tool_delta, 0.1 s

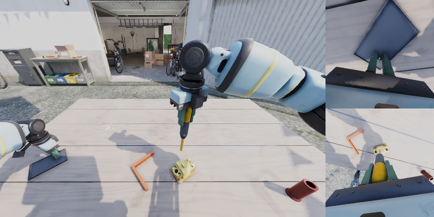R 81 249 297, 0 100 0, 88 0 48, 31. L -580 539 348, -1 100 0, -92 -1 38, 16. Base. Camera 555, 0 56 83, 100 0 0

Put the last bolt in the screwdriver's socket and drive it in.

R500500499500500500470 L501500499500500500505 B500500500
